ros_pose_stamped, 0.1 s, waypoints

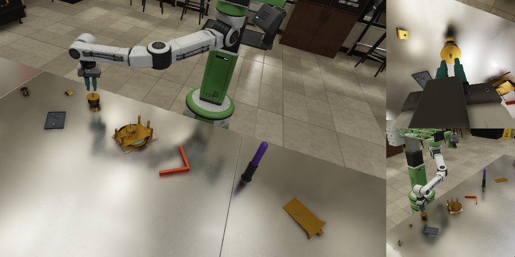R 649 -545 101, 1 1 -100, -42 91 0, 20. Base. Camera 1513 88 846, -73 -8 -68, -26 95 17
pose: {position: {x: 0.6491, y: -0.5450, z: 0.1007}, orientation: {x: -0.216, y: 0.976, z: 0.003, w: 0.007}}
gripper: {position: 0.0197}
base: {forward: 0.0000, left: 0.0000, turn_left: 0.000}

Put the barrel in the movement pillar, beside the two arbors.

pose: {position: {x: 0.6486, y: -0.5430, z: 0.0767}, orientation: {x: -0.209, y: 0.978, z: 0.001, w: 0.004}}
base: {forward: 0.0001, left: -0.0002, turn_left: 0.000}
